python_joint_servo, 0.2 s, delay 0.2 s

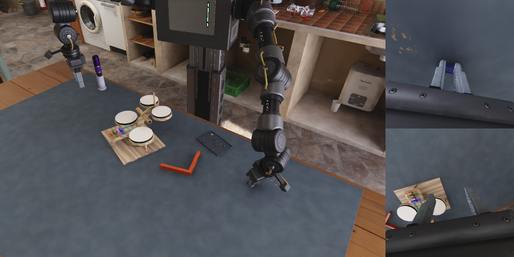R joints 110 53 -119 111 -74 7 3, 472 -389 257, 0 0 -100, -60 -80 0, 60. L joints 71 26 -125 28 -63 44 -33, 540 423 15, -23 -25 -94, 73 -68 0, 17. Torso joints 806. Camera 1267 443 823, -73 -28 -62, -36 93 0
right.servo_j([1.924, 0.930, -2.074, 1.945, -1.295, 0.114, 0.053])
right.gripper.move(0.060)
left.servo_j([1.232, 0.452, -2.178, 0.480, -1.094, 0.765, -0.575])
left.gripper.move(0.017)
torso.move(0.806)

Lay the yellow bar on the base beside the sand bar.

right.servo_j([1.924, 0.931, -2.075, 1.945, -1.295, 0.115, 0.052])
left.servo_j([1.278, 0.652, -1.835, 0.921, -1.165, 0.239, -0.448])
left.gripper.move(0.011)
